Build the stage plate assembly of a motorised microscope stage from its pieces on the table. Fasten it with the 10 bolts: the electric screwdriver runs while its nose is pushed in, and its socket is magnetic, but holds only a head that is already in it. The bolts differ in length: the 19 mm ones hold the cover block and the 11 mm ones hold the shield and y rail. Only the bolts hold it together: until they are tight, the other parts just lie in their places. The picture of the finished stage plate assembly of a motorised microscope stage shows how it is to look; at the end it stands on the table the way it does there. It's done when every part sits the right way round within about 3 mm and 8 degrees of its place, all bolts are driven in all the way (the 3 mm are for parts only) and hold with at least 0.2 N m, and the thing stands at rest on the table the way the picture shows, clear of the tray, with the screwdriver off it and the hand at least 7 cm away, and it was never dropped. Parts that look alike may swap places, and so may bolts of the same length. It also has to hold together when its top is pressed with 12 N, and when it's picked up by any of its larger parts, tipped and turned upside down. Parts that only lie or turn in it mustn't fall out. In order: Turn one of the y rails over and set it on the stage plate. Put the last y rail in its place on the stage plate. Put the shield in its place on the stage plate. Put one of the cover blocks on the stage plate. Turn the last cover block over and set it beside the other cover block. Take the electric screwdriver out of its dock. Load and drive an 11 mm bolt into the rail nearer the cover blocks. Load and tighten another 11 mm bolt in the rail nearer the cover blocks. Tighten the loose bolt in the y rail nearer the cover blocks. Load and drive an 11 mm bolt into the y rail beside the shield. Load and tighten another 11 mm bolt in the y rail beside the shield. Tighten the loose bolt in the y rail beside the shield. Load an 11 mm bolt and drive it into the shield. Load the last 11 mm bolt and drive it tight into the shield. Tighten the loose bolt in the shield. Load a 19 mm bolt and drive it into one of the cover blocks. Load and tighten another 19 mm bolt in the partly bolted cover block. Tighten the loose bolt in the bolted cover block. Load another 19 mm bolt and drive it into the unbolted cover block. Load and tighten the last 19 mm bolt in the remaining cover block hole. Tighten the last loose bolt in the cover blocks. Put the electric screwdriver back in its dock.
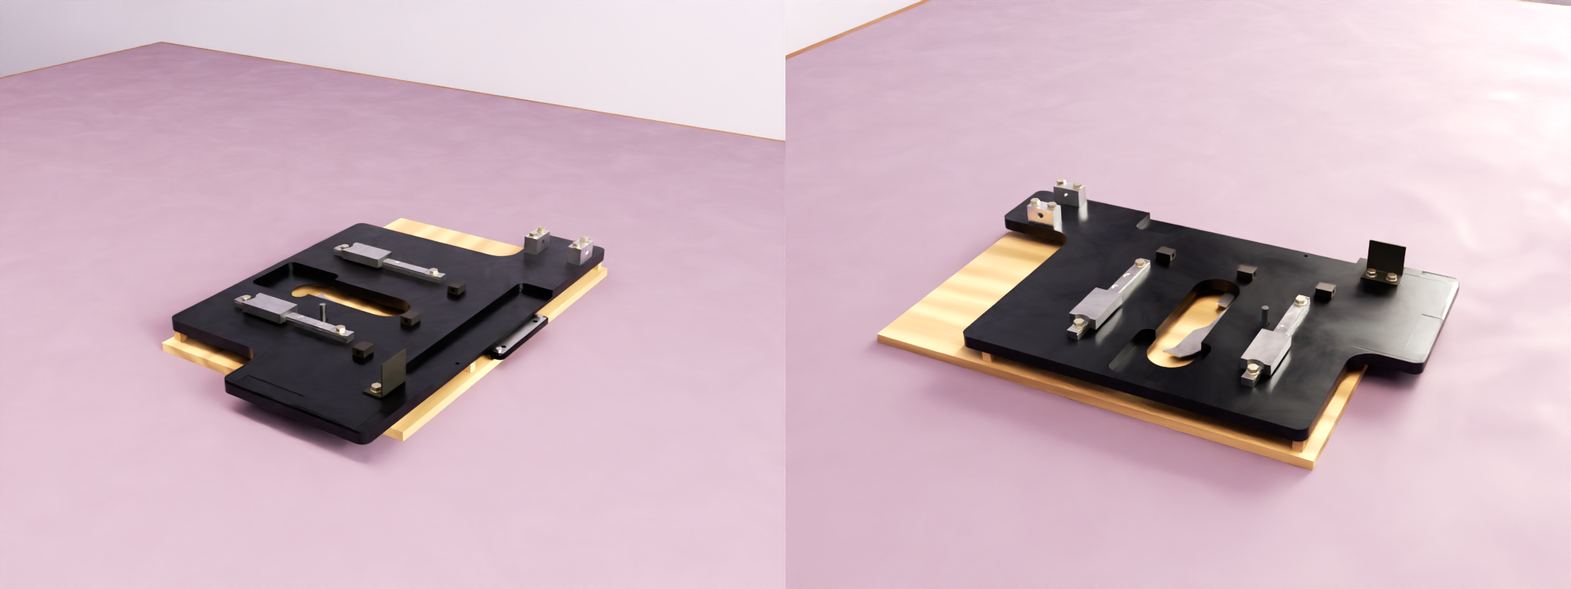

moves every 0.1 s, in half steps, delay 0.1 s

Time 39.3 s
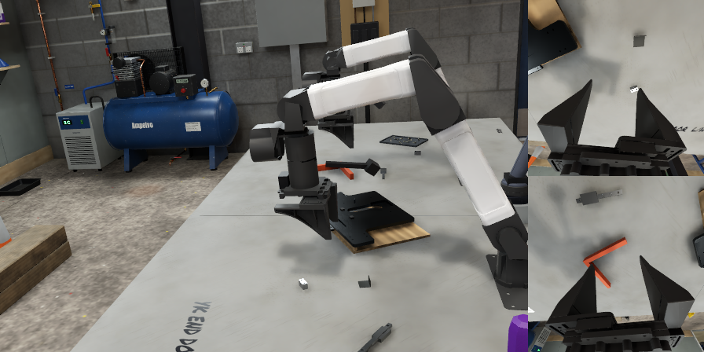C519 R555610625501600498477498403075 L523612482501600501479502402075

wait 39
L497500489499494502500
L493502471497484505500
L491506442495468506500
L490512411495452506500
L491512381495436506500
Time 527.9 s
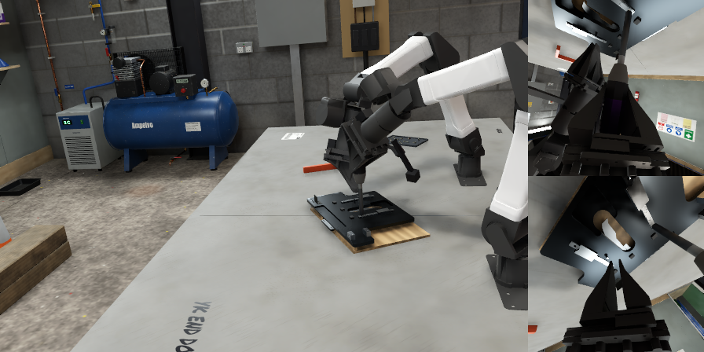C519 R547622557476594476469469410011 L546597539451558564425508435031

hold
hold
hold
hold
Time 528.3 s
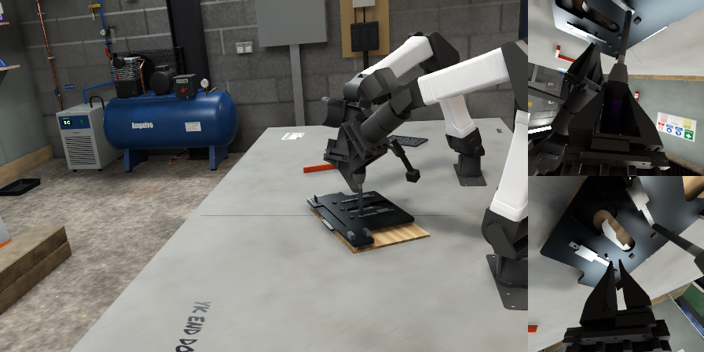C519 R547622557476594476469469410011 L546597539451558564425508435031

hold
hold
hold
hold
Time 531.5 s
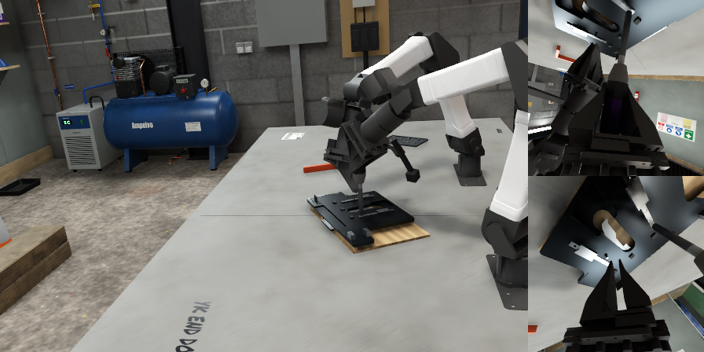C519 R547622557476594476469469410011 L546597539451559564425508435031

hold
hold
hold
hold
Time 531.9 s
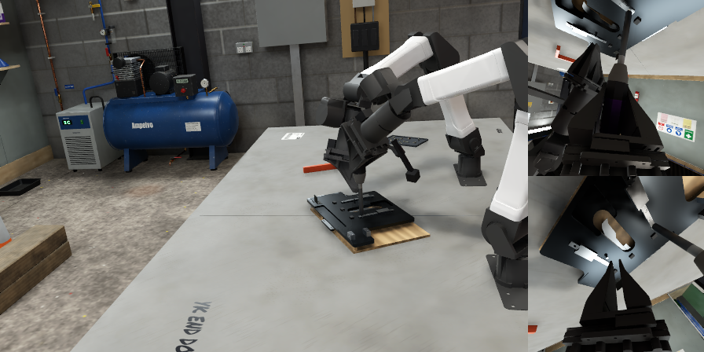C519 R547622557476594476469469410011 L546597539451559564425508435031

hold
hold
hold
hold
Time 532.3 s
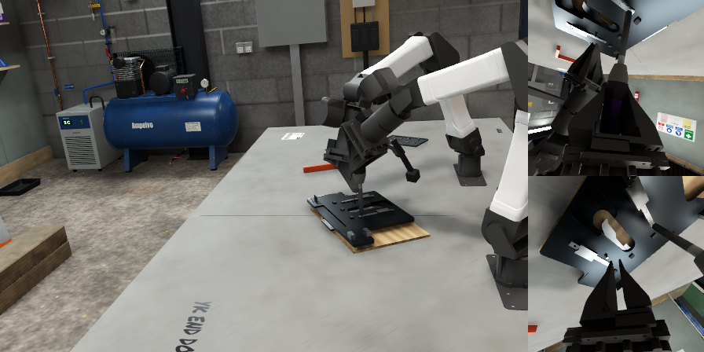C519 R547622557476594476469469410011 L546597539451559564425508435031

hold
hold
hold
hold
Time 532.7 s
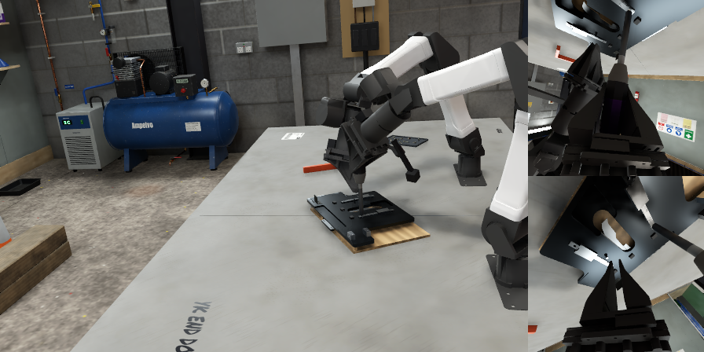C519 R547622557476594476469469410011 L546597539451559564425508435031

hold
hold
hold
hold
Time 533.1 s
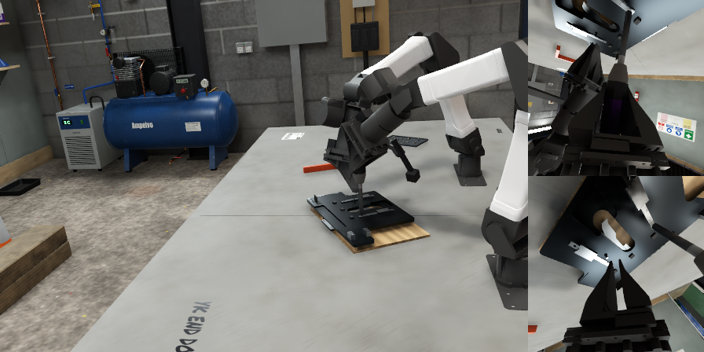C519 R547622557476594476469469410011 L546597539451559564425508435031

hold
hold
hold
hold
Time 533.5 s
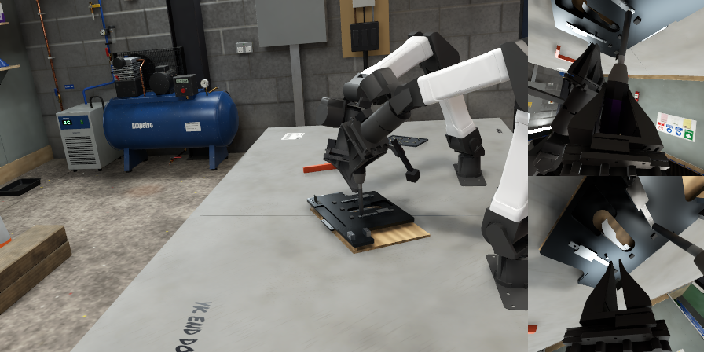C519 R547622557476594476469469410011 L546597539451559564425508435031

hold
hold
hold
hold
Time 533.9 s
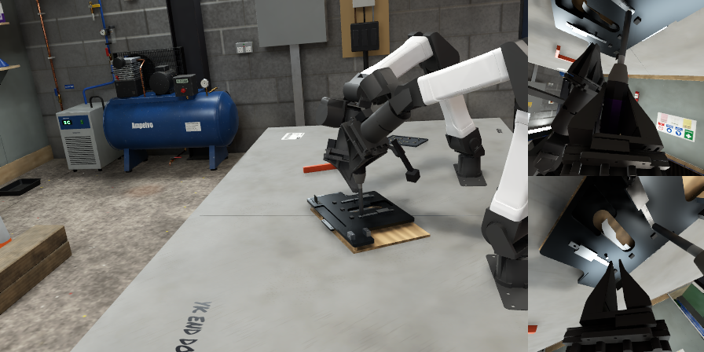C519 R547622557476594476469469410011 L546597539451559564425508435031

R497498505 L487446519514500511500
R514478525498500501500 L487418519516502512500
R525458549 L486394517517504514500
R530440579498500499500 L486378515
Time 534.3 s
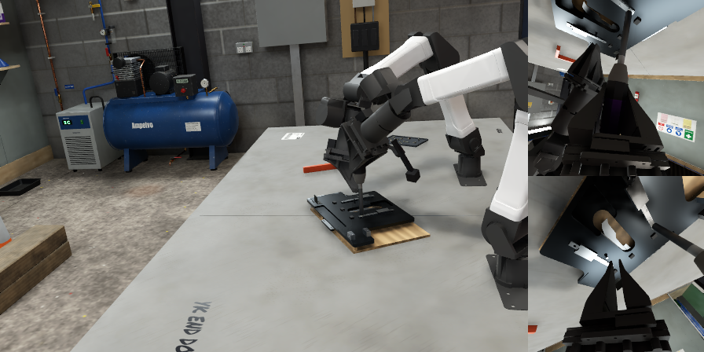C519 R547622558476594476469469410011 L546597539451559564425508435031

R520434609499506498503 L488380514
R496450633506512498500 L489410514512504511500
R482476648511516495496 L494444508506504507500
R477492653512520490500
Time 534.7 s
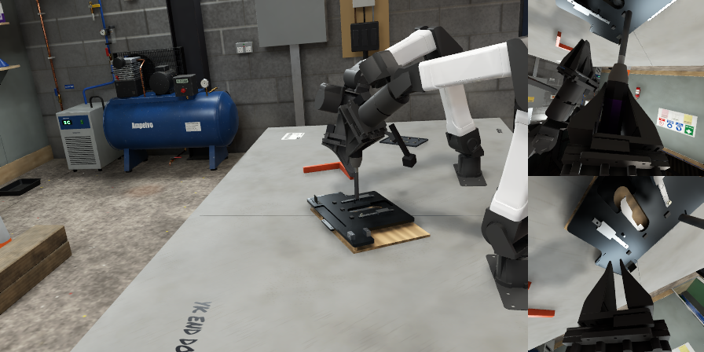C519 R546615572474594478464470412011 L544587541449555566424508435031

R476494656512520492500
R479500659512522492500
R488510662513522488500
R501516663512520486500
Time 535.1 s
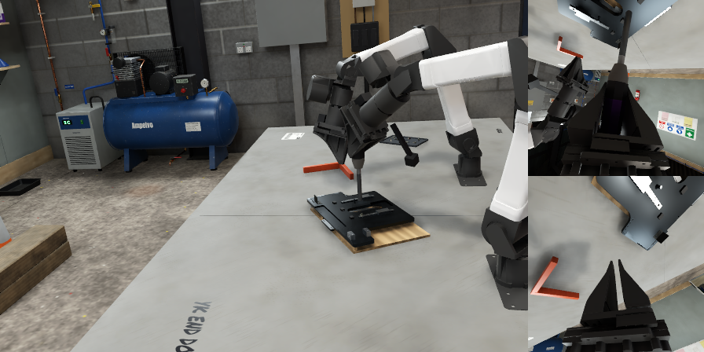C519 R542613594473595486452473416009 L545588539451558565425508435031

R505514663512520484500
R512510665511520486500
R521508665509520487500
R534510663509520487500
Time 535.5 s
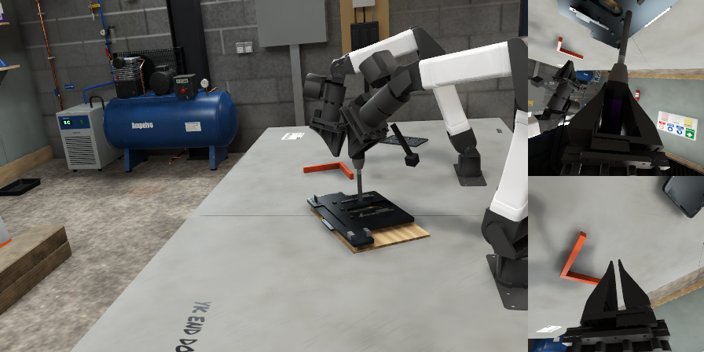C519 R541615617476597493440479423009 L545588539451558564425508435031

R549512656508520485500
R560514651506520484500
R570512648505520482500
R575512646503520482500
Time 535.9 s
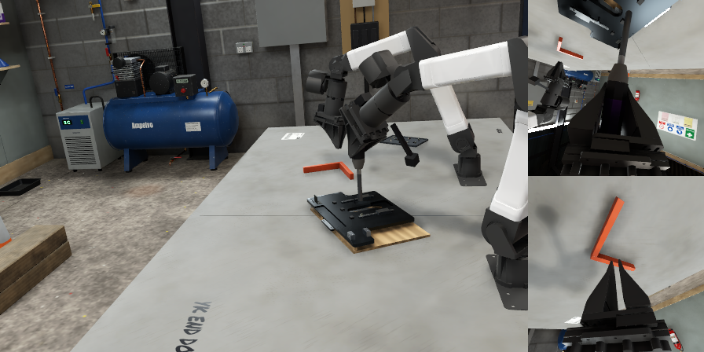C519 R547615640479598499429484431009 L545588539451558564425508435031

R583512642502520485500
R589512636501520483500
R599512627499520484500
R608512622499520484500
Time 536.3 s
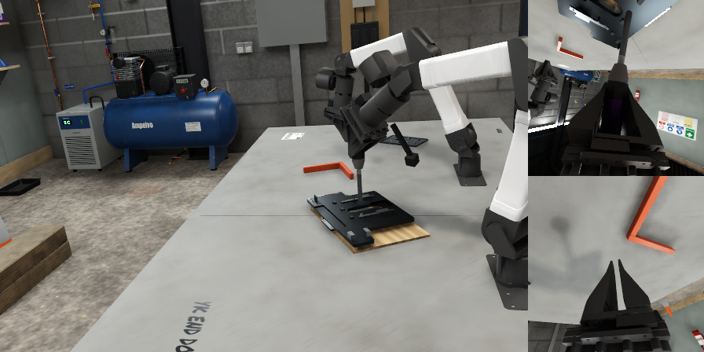C519 R557616660484599502420488441009 L545588539451558564424508435031

R616514615499520484500
R626514606497520484500
R631516601495520485500
R632516598495518485500
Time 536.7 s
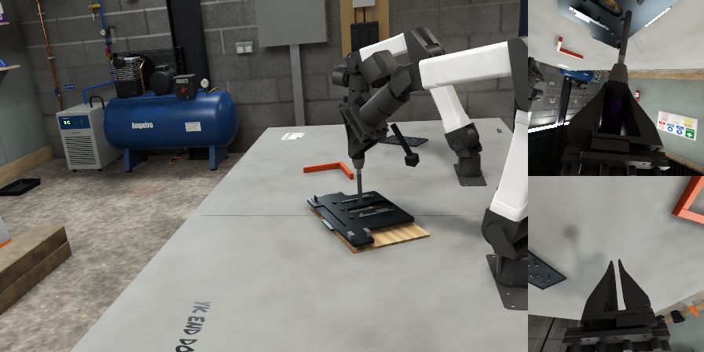C519 R573617677489599504412492452009 L545588539451558564424508435031

R635516593493518485500
R639516586493518485500
R644514576492518486500
R648512562492518486500
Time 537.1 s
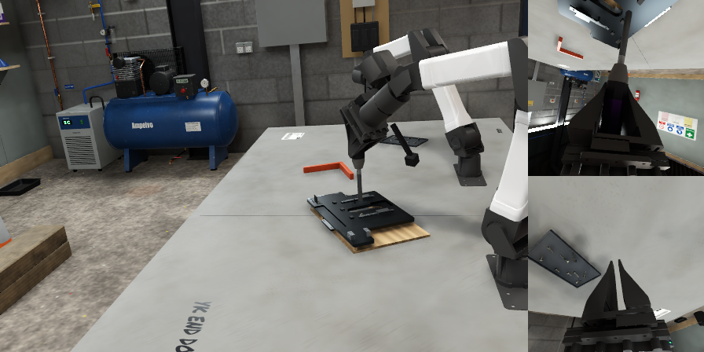C519 R591619691494600503407496464009 L545588539451558564424508435031

R647514552490518488500
R642516541490516488500
R624532531491512490500
R596556521491508492500
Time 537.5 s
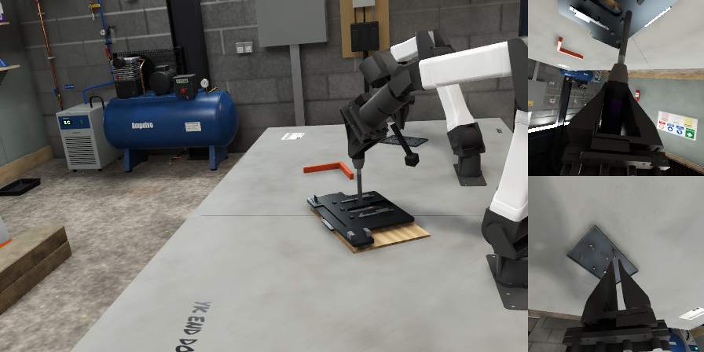C519 R612620699498600501403498476009 L545588539451558564424508435031

R564574512492502494500
R537580506
R519578501
R509566502
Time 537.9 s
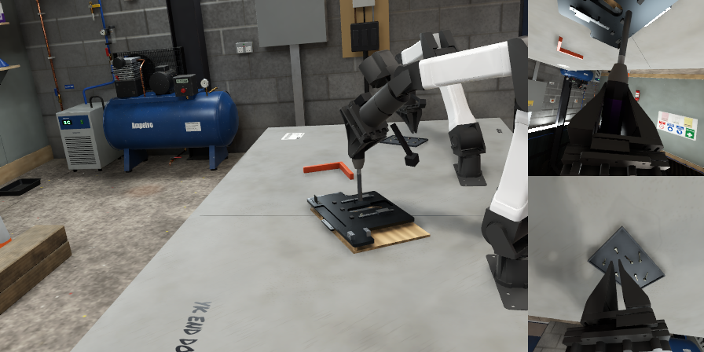C519 R621626700500600498402499480009 L545588539451558564424508435031

R506548505
hold
hold
hold
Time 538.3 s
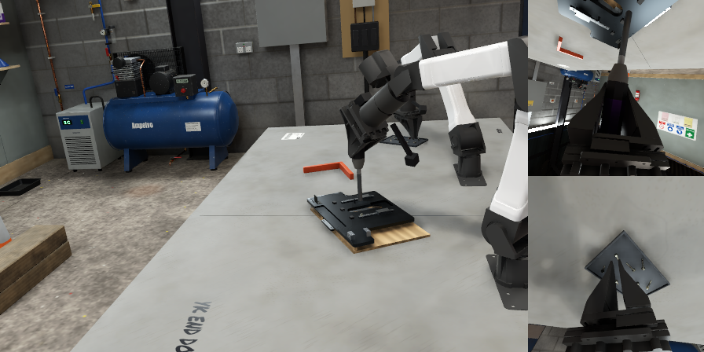C519 R622631700500600498402499479009 L545588539451558565424508435031

hold
hold
hold
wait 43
R503522497
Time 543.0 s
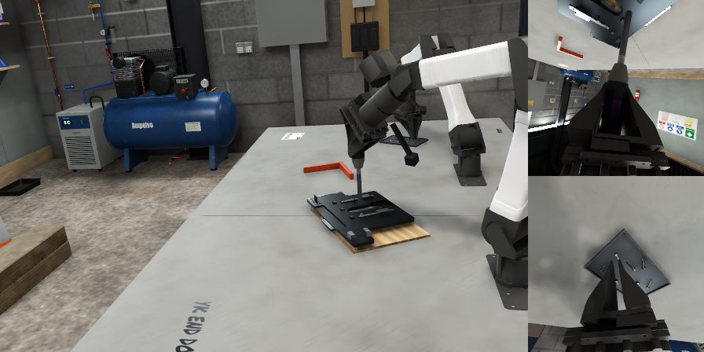C519 R622631701500600499402500479009 L545588539451558565424508435031

R493526496496496501500
R484530494495496504500
R483532493
R485534492
R485534492
R489532493
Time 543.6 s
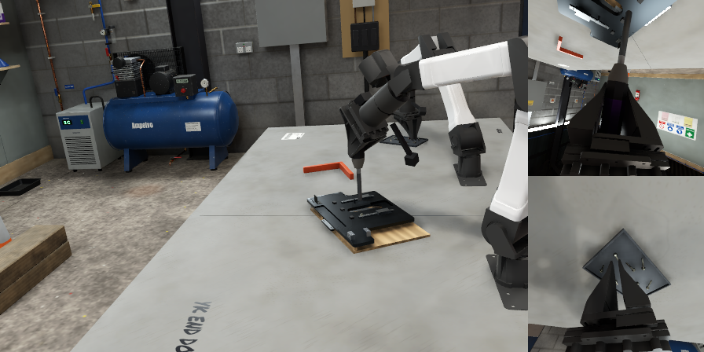C519 R621632701499600499402499478009 L545588539451558565424508435031

R492532494
R496530495496498501500
hold
R496526493
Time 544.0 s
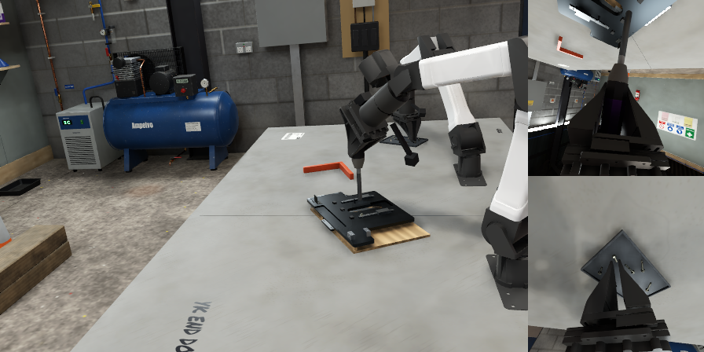C519 R620633701499600499402499478009 L545588539451558565424508435031

hold
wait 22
R496520495
R498520494494500500500
hold
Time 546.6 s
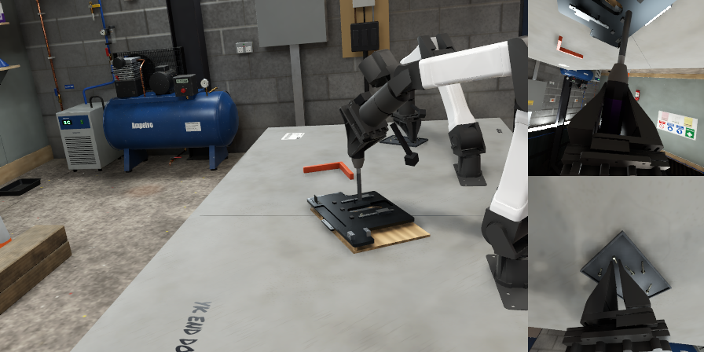C519 R620634701499600499402499478009 L545588539451558565424508435031

R500522494
R498522494493500498497
hold
R501522496493498498497
R501522496
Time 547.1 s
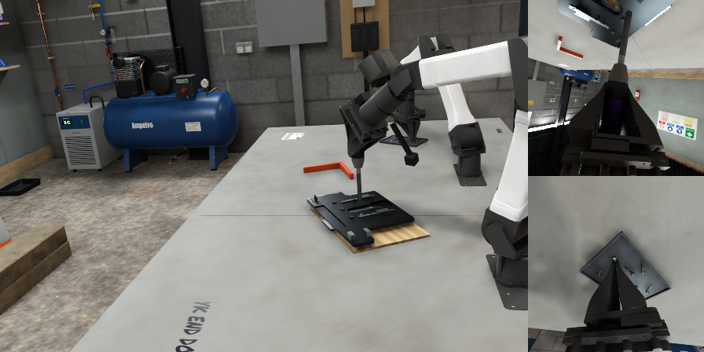C519 R620634701499600498402499478003 L545588539451558565424508435031

hold
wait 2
R501522496493500498505
hold
hold
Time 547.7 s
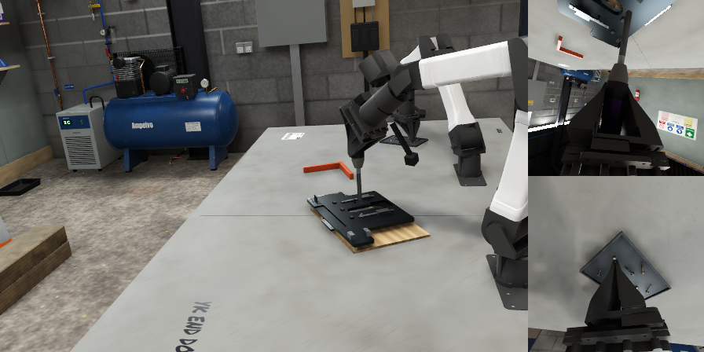C519 R620634701499600498402499478002 L545588539450558565424508435031

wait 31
R501520496
R498490501498500501500 L488444529517500509500
R495448506504502501500 L486424550529496512500
R474418497506504507500 L490396576541492513500
R447394483508510512500 L493368602554488513500
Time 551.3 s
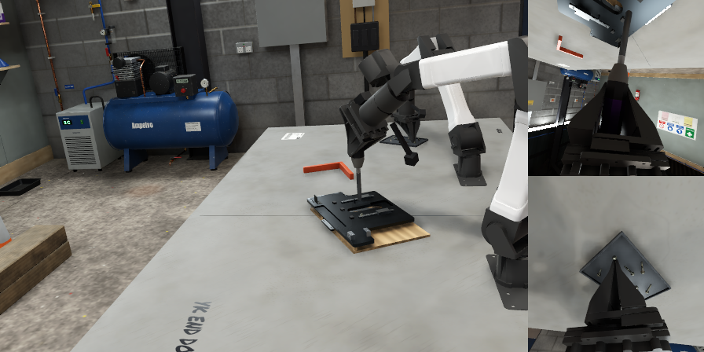C519 R620634700499600498402499478002 L545587540451558565424508435031

R415394459506516519500 L503342627566486511500
R383402431504520526500 L511322639576486509500
R363412412499526532500 L519310638583484504500
R356424395491530534500 L525302632585484499500
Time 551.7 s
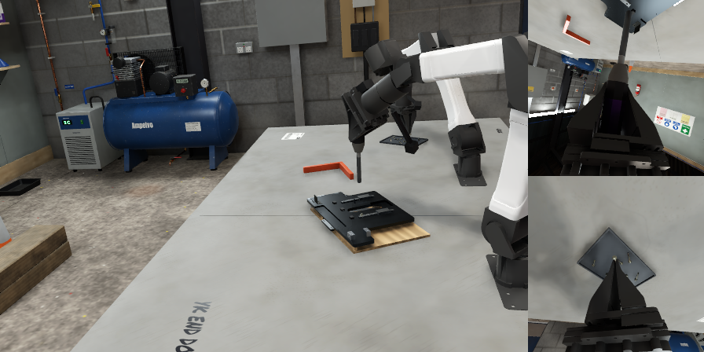C519 R614624699495600501402495481002 L548579551449548571426518435031

R363436385481532535500 L533302622588486492500
R371438384477534534500 L540300613588488488500
R381436377474536533500 L545302599588490486500
R389430368472536531500 L549308587585492485500
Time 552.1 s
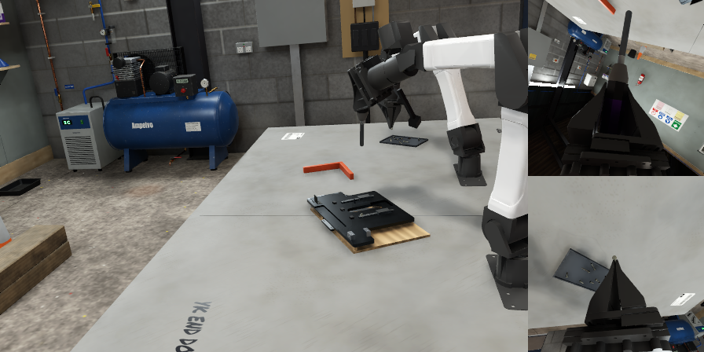C519 R595615686481598500402482490002 L555562567448530580429537440031

R397424358469536530500 L548342582574492484500
R401420352467534531500 L542388577562492485500
R410420347462534528500 L530428570548492487500
R418422345458532527500 L514458561
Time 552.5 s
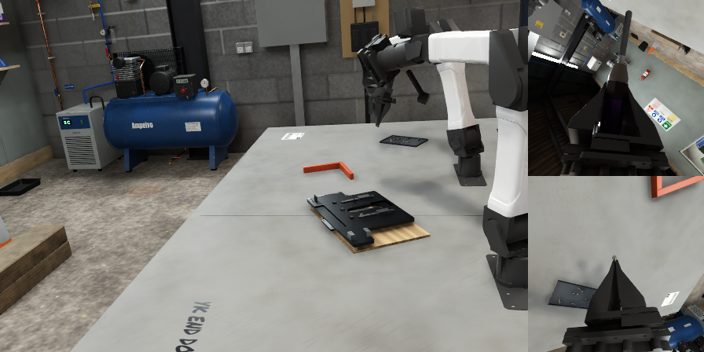C519 R580607669469595493405469504002 L563549578449515585434556450031

R428424344453532525500 L502464548
R438424343448530522500 L494458535
R452422341444530517500 L492448523530494501500
R465420341441528513500
